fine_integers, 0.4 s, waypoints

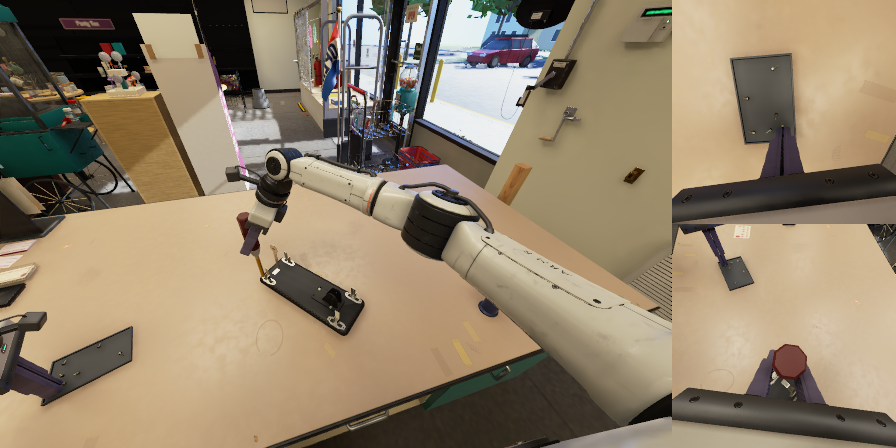R 613 98 155, 12 48 -87, 97 -24 0, 30. L 434 515 16, -1 5 -100, -91 -40 -1, 2. Base. Head -14 40. Camera 152 -21 571, 75 -19 -64, -25 -97 0
61336,9789,15477,-21772,-16976,-5798,3047,43351,51503,1554,-26059,16972,557,155,0,0,0,-2501,6922

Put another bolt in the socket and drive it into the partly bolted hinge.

61448,9780,15176,-21869,-16887,-5807,7,43761,48518,4195,-26494,17452,-656,45,39,-2,3,-2499,6922
